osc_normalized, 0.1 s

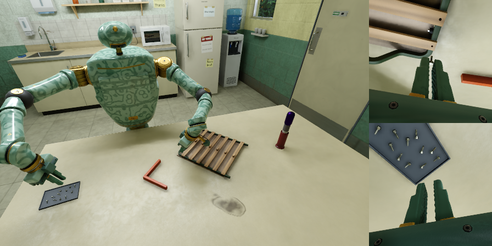R 584 -305 95, -13 29 -95, -94 27 21, 12. L 509 244 62, -31 -28 -91, 67 -75 0, 6. Base. Camera 1193 99 692, -81 19 -55, 25 97 -3

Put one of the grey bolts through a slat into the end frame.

[0.030, -0.072, -0.024, -0.100, 0.018, -0.211, 0.73, 0.000, 0.000, 0.000, 0.000, 0.000, 0.000, 0.90, 0.000, 0.000, 0.000]
